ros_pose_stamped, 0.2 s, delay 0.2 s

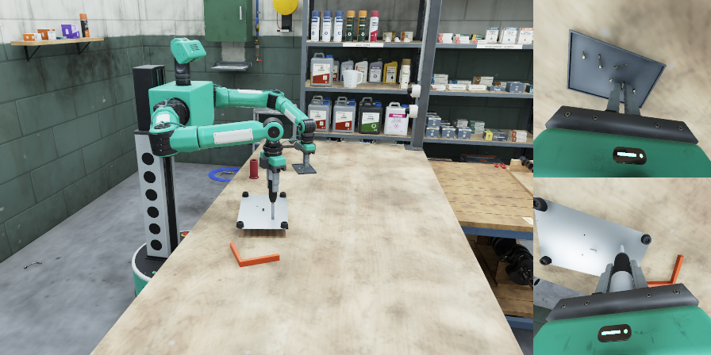R 593 -547 170, 0 0 -100, 62 -79 0, 31. L 631 177 15, 0 0 -100, -50 86 0, 9. Base. Camera 854 -1918 720, -19 92 -35, 98 20 0
right_pose: {position: {x: 0.5926, y: -0.5468, z: 0.1696}, orientation: {x: 0.945, y: 0.327, z: 0.000, w: 0.000}}
right_gripper: {position: 0.0311}
left_pose: {position: {x: 0.6309, y: 0.1768, z: 0.0150}, orientation: {x: 0.260, y: -0.966, z: 0.001, w: 0.000}}
left_gripper: {position: 0.0092}
base: {forward: 0.0000, left: 0.0000, turn_left: 0.000}

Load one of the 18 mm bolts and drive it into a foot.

right_pose: {position: {x: 0.5932, y: -0.5465, z: 0.1644}, orientation: {x: 0.945, y: 0.326, z: -0.001, w: 0.001}}
right_gripper: {position: 0.0209}
left_pose: {position: {x: 0.6317, y: 0.1768, z: 0.0132}, orientation: {x: 0.260, y: -0.966, z: 0.000, w: 0.000}}
left_gripper: {position: 0.0035}
base: {forward: 0.0000, left: 0.0001, turn_left: 0.000}
